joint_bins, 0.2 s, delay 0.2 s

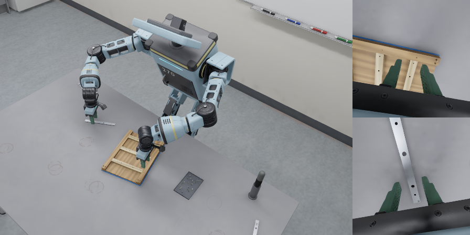R joints 94 46 -83 90 -105 81 -76, 533 -279 786, -1 1 -100, 86 50 -1, 44. L joints 117 28 -106 71 -84 75 146, 614 209 853, 0 0 -100, 97 26 0, 40. Torso joints 409. Base. Camera 1396 899 2212, -59 -40 -70, -61 79 7

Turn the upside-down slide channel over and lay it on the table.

127 128 128 128 127 127 128 101 128 128 128 128 128 128 128 92 128 128 128 128
